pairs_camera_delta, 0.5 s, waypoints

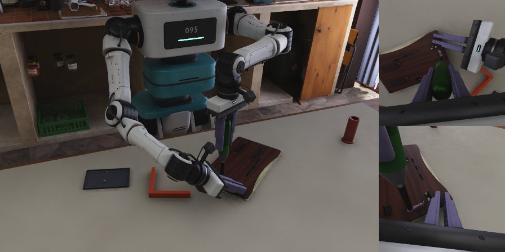R 160 197 1112, 73 33 60, 42 48 -77, 9. L 106 54 1083, -2 86 51, -71 35 -61, 32. Base. Camera 774, 2 -85 -52

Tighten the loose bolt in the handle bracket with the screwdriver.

R: position x=+0 y=+2 z=+1 rotation rx=+0.0 ry=-0.1 rz=+0.2 grip=+1 | L: position x=+0 y=+8 z=+6 rotation rx=+0.4 ry=+0.0 rz=+0.0 grip=-32 | base forward=+0 left=+0 turn_left=+0.0
